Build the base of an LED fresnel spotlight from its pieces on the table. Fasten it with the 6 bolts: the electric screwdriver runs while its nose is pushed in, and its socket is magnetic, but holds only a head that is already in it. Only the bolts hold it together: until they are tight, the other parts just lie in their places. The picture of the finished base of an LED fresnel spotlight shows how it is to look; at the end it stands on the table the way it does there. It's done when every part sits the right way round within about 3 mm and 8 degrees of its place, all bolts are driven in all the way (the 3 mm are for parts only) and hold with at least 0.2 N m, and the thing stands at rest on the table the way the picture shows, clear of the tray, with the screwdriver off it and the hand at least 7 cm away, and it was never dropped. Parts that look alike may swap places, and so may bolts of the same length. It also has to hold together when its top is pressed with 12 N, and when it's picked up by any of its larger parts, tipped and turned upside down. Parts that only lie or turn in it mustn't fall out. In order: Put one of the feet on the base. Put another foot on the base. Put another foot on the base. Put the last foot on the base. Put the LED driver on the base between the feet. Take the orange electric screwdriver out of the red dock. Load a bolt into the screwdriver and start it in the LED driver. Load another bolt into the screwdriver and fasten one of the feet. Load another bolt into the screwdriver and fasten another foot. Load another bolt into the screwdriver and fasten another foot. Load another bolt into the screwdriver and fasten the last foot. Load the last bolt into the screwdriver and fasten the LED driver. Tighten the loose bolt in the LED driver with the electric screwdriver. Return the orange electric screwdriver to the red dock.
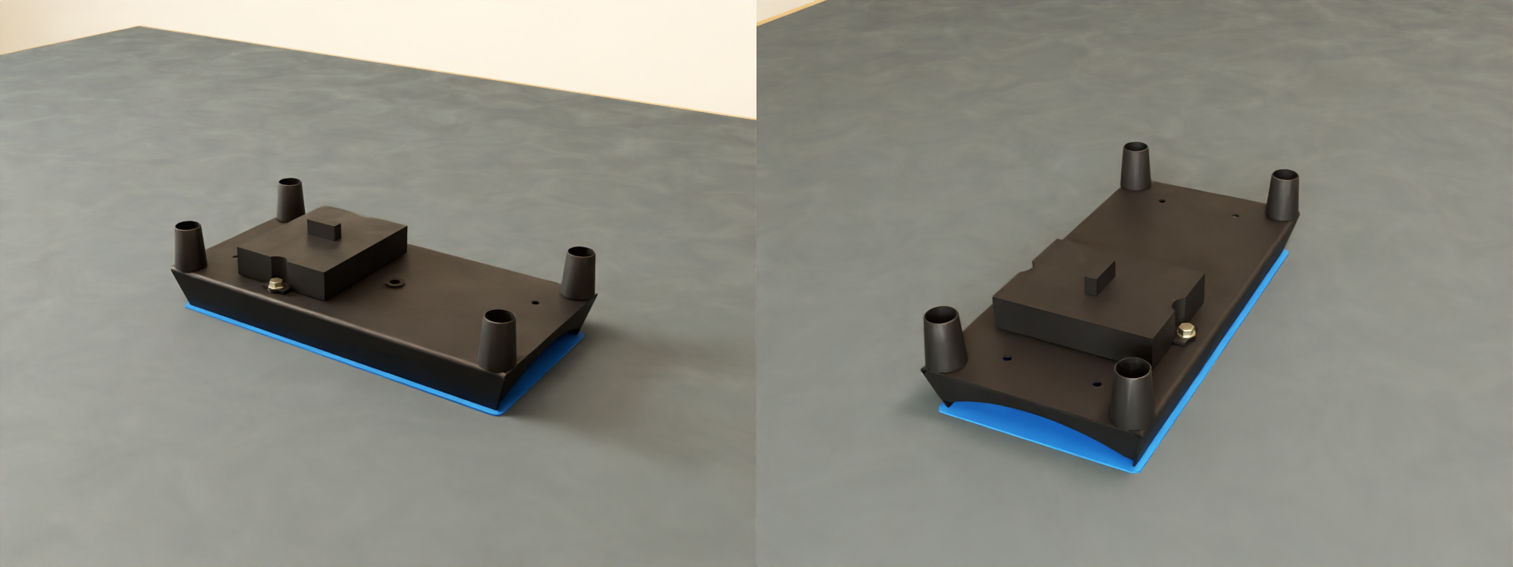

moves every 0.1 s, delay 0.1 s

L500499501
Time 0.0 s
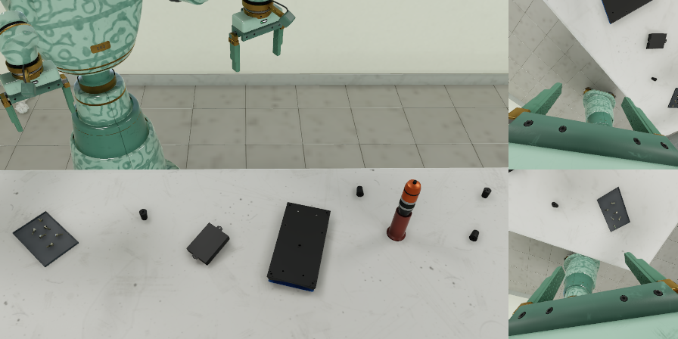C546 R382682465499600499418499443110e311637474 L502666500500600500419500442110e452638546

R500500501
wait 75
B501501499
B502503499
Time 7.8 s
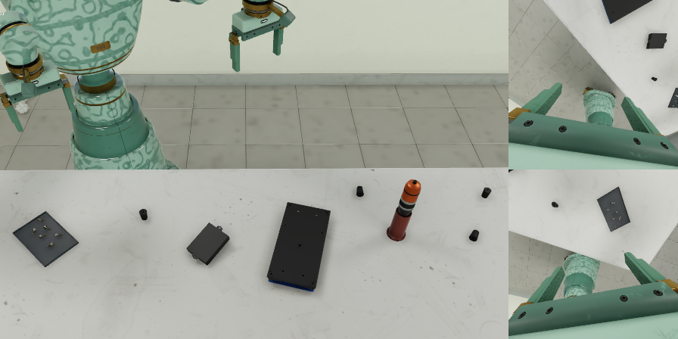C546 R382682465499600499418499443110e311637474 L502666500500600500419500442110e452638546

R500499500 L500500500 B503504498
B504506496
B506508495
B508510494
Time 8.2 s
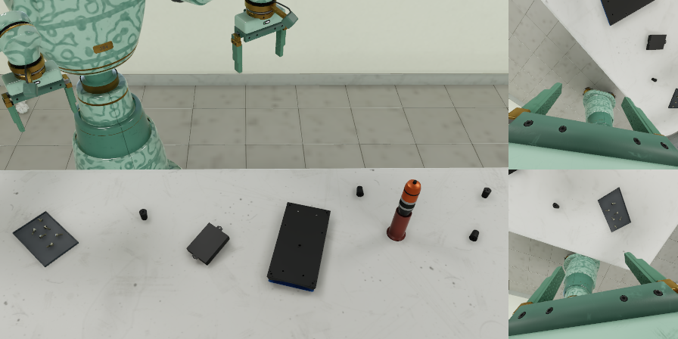C546 R384682465499600499417499444110e313637474 L504666499500600500418500443110e454638545

B509512494
B510514493
B511515491
B512516490
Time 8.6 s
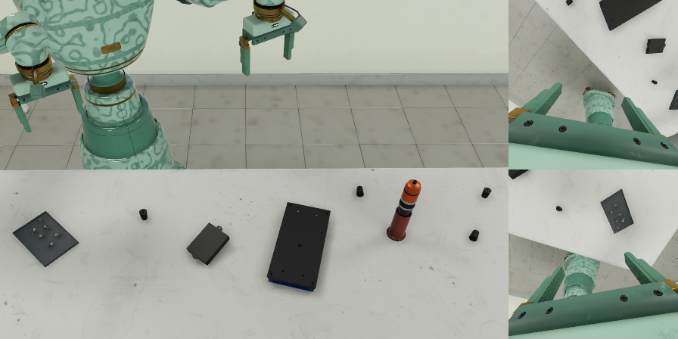C546 R388682464499600499416499446110e317637475 L509666496500600500417500444110e460638543

B513518490
B515520489
B516522488
B517523487
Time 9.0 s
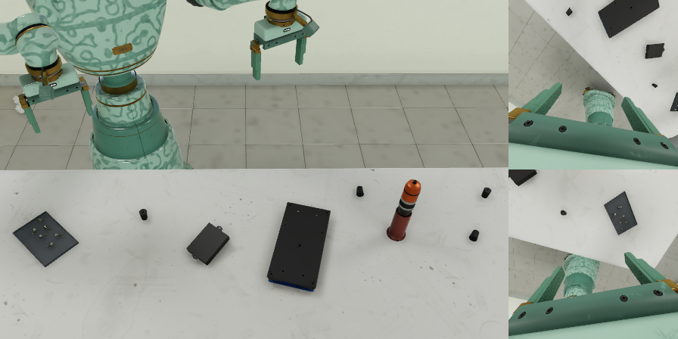C546 R393682463499600499414499448110e323637476 L514666491500600500415500447110e468638539

B518524486
B519525485
B520526485
B521528484
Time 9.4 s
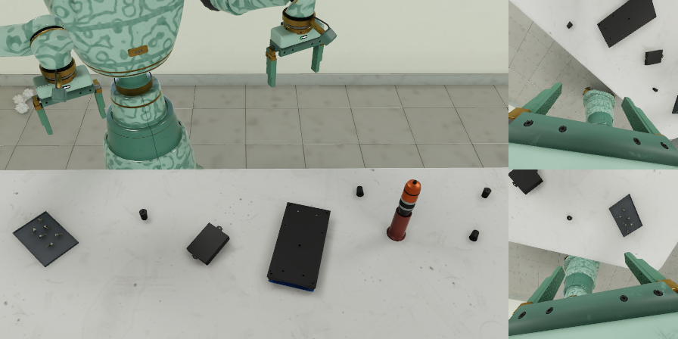C546 R402682461499600499412499453110e331637478 L524666483500600500413500451110e479638534

B522529483
B523531483
B523531482
B523531482
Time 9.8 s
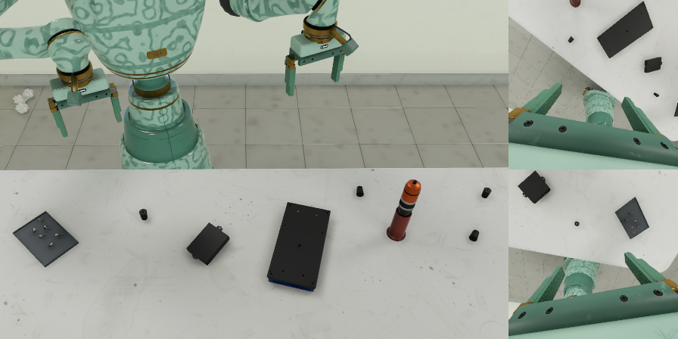C546 R411682458499600500410499457110e341637479 L535666474500600500410500456110e492638528

B524532482
B525533481
B526534480
B526534480
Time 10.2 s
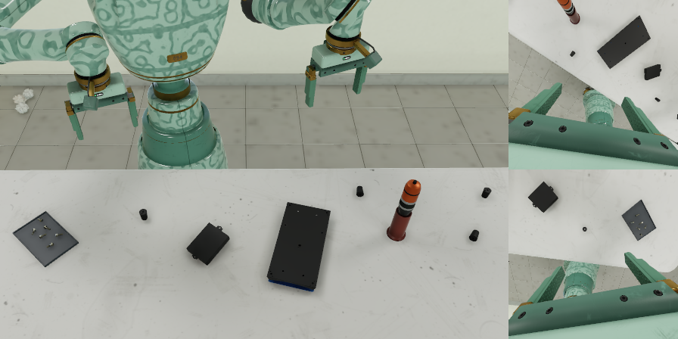C546 R421682455499600500407499463110e352637479 L545666464500600500408500461110e505638520

B526535481
B526535481
B526534480
B526535480
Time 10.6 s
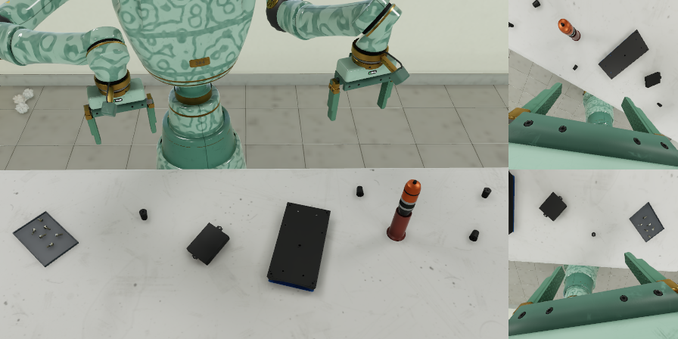C546 R430682451499600500405499467110e365637479 L555666453500600500406500466110e520638510

B526534480
B526534480
B526535480
B526534481
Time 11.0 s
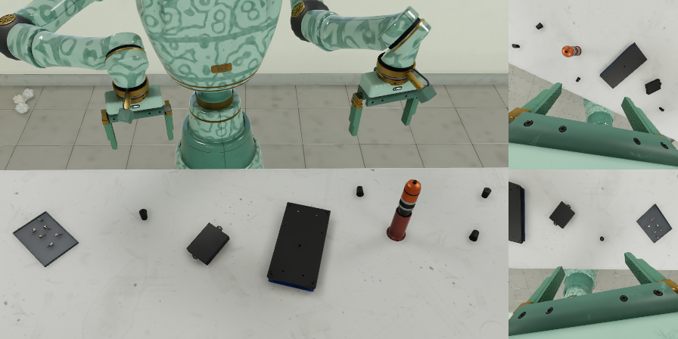C546 R442682446499600500403499474110e377637478 L566666439500600500404500473110e533638500

B526534481
B525533481
B524532481
B524532481
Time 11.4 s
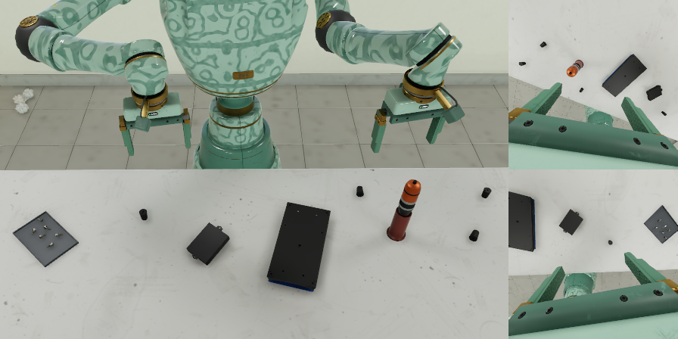C546 R451682440499600500402499480110e388637477 L576666426500600500402500478110e546638489

B523531482
B523531483
B522529484
B521528484
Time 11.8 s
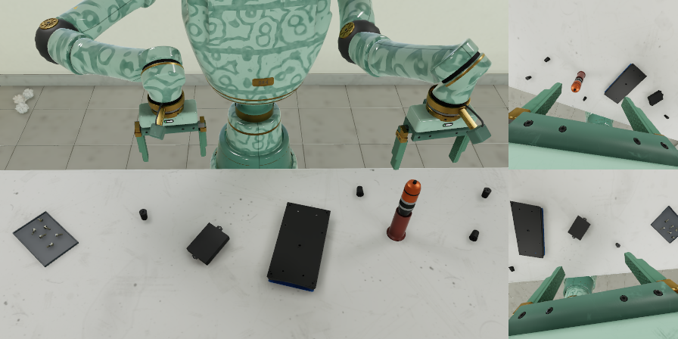C546 R460682435499600500401499485110e399637475 L583666414500600500401500484110e557638478

B520527485
B520526485
B519525486
B517523487
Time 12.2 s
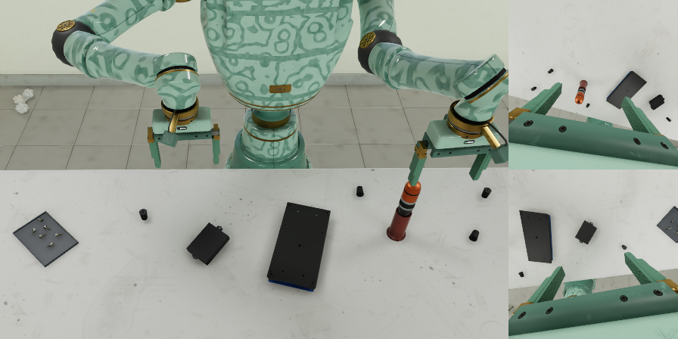C546 R467682430499600500400499490110e408637472 L589666403500600500401500488110e567638468

B516522487
B515520488
B514518490
B513517491
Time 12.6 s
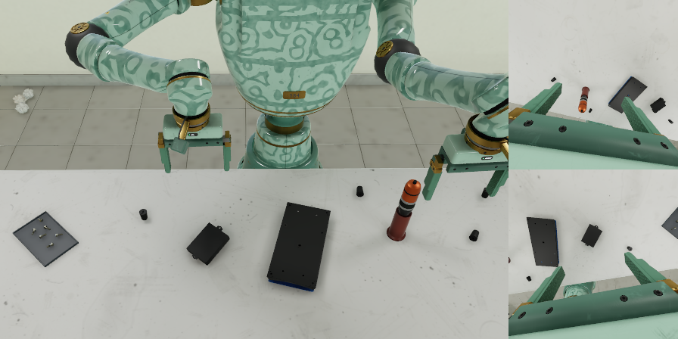C546 R473682425499600500400499494110e416637470 L594666394500600500400500492110e574638459

B511516491
B510514491
B509512493
B508511494
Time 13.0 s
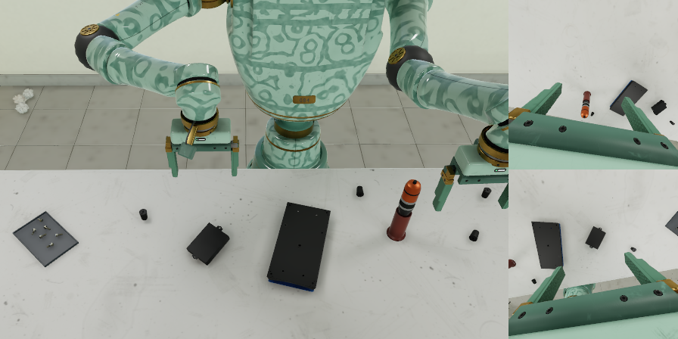C546 R476682423499600500400499497110e421637469 L596666388500600500400500495110e578638453

B506509495
B505507496
B504505497
hold
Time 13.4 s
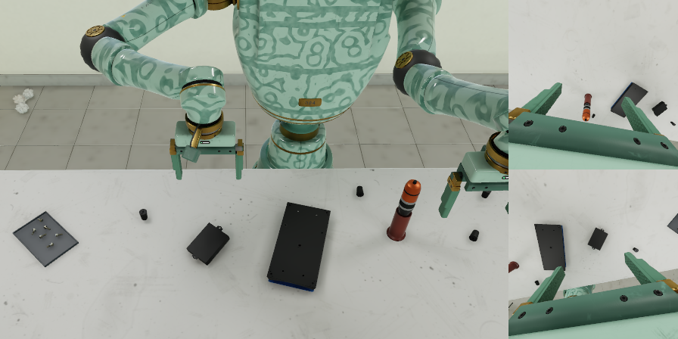C546 R478682421499600500400499498110e424637467 L598666385500600500400500496110e581638450

B501501500
hold
hold
hold
hold
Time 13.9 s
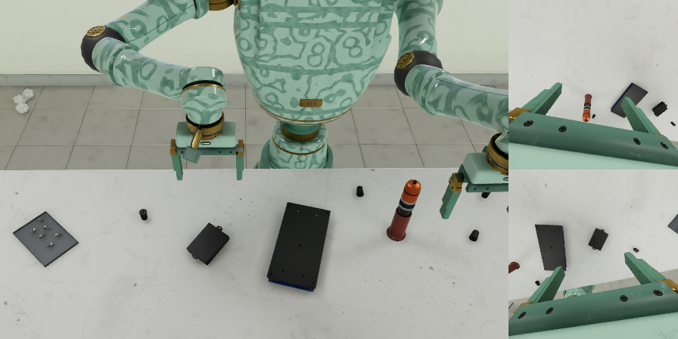C546 R479682420499600500400499498110e425637467 L598666384500600500400500496110e582638449

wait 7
L500498499499501501500
L499495497497504502500
L498490494496508503500
L497486490494512504500
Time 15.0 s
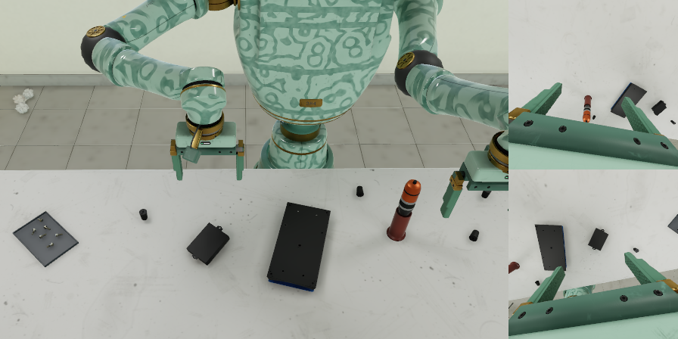C546 R479682420499600500400499498110e425637467 L598665383498600497400498501110e582637449

L496482488491515504500e509497498
L494478486489518505500
L492474485487522506500
L491469485485526506500e514494497
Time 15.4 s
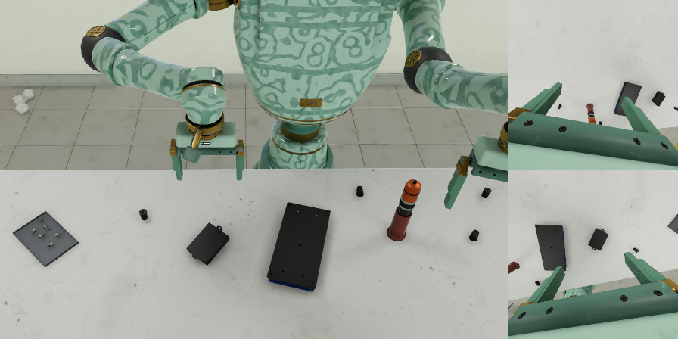C546 R479682420499600500400499498110e425637467 L596656377489598485404493527110e586635448

L490465486483529505500
L489462488481531504500e517492498
L487458491479533503500e520491498
L492454493478529503500e526492498
